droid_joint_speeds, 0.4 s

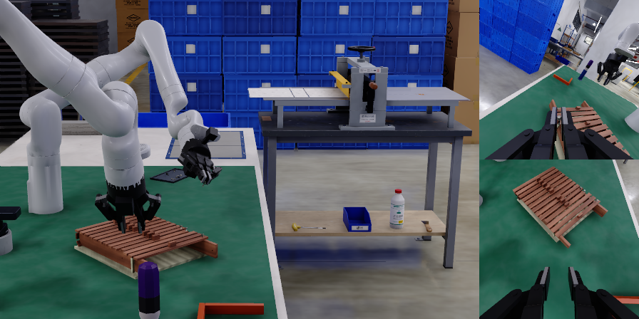R joints -63 37 -65 118 4 46 91, 389 -288 171, 0 50 -86, 100 0 0, 28. L joints -38 64 -45 112 -70 39 131, 530 101 164, 21 -95 -25, -86 -30 42, 6. Camera 585 -1731 669, 2 97 -24, 100 -2 0

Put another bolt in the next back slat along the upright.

[0.00, 0.00, 0.00, 0.00, 0.00, 0.00, 0.00, 0.67, 0.20, 0.42, 0.12, -0.36, 0.79, 0.38, 0.57, 1.00]
